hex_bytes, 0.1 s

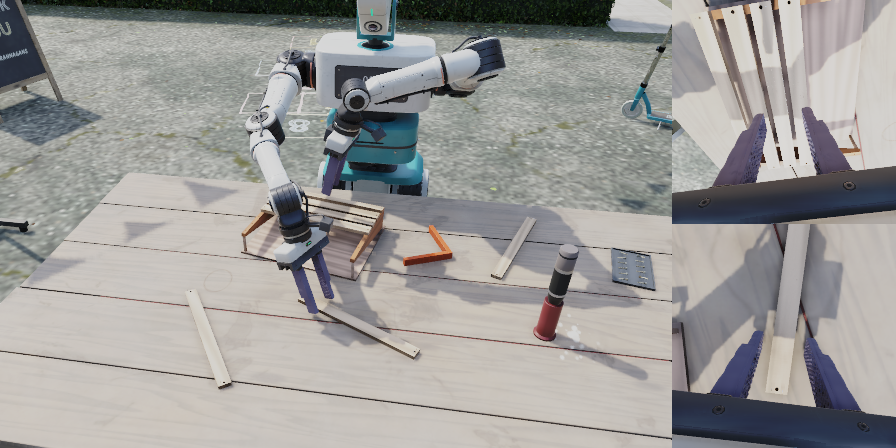R -34 851 943, 28 94 -20, -58 0 -81, 50. L -12 706 1224, -22 97 9, -36 1 -93, 44. Base. Camera 875, 0 56 83, 100 0 0

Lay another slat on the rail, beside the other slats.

7F68018198008008009B4800800800800800800A80800800800
